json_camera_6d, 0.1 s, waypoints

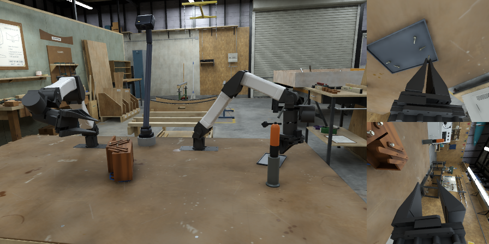R -321 14 925, 95 26 -14, 25 -96 -13, 40. L 441 133 1159, 5 98 18, 90 -12 42, 6. Camera 419, -3 -98 -21
{"right": {"position": [-0.321, 0.014, 0.925], "rotation": [0.167, -0.086, 0.982, 0.245, -0.961, -0.126], "gripper": 0.040}, "left": {"position": [0.441, 0.133, 1.159], "rotation": [-0.438, -0.139, 0.888, 0.897, -0.125, 0.424], "gripper": 0.006}}

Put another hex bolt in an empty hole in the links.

{"right": {"position": [-0.321, 0.014, 0.926], "rotation": [0.165, -0.088, 0.982, 0.254, -0.959, -0.128], "gripper": 0.040}, "left": {"position": [0.434, 0.126, 1.156], "rotation": [-0.436, -0.156, 0.886, 0.899, -0.120, 0.421], "gripper": 0.000}}
